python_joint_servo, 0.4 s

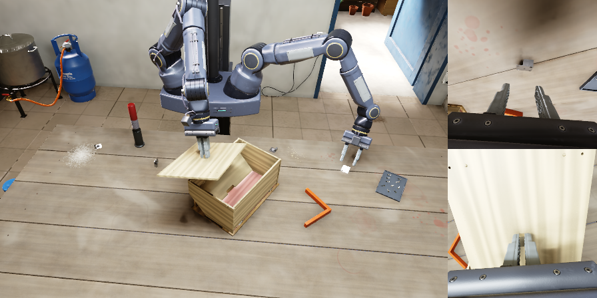R joints -56 57 -45 87 31 34 19, 557 40 256, 37 15 -92, -20 -95 -23, 7. L joints 63 50 -13 76 46 50 -131, 330 622 61, 45 -22 -86, 44 90 0, 42. Torso joints 590. Base. Camera 1379 173 1033, -74 -6 -67, -9 100 1
right.servo_j([-0.984, 1.000, -0.790, 1.526, 0.533, 0.602, 0.324])
right.gripper.move(0.007)
left.servo_j([1.104, 0.869, -0.225, 1.323, 0.800, 0.871, -2.278])
left.gripper.move(0.042)
torso.move(0.590)
base.move(0.000, 0.000, 0.000)

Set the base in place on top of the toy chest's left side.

right.servo_j([-1.015, 1.265, -0.826, 1.174, 0.554, 1.029, 0.774])
right.gripper.move(0.000)
